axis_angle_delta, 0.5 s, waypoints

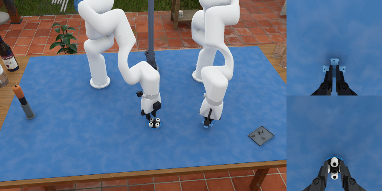R 403 -42 56, 1 1 -100, -56 83 1, 29. L 467 248 57, 0 0 -100, -48 -88 0, 7. Camera 1238 -154 1045, -70 6 -71, 8 100 0

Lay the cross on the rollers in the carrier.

right position: -1.0 -8.7 6.1; rotation: -0.06 0.00 -1.00 3.3; gripper: 5.7
left position: -1.3 -9.4 3.9; rotation: 0.00 0.02 -1.00 9.3; gripper: 0.0
